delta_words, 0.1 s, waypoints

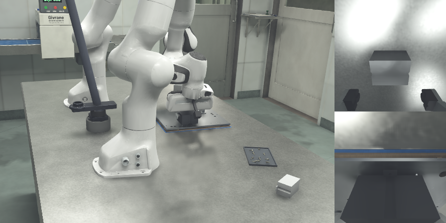R 105 542 1551, -8 96 25, -95 0 -30, 73. L 94 502 2092, 0 100 0, 93 0 -37, 80. Camera 591, 1 32 95, 100 -3 0

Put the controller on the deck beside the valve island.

R down 1 tipaway 0 close 10 L down 31 away 1 cw 1
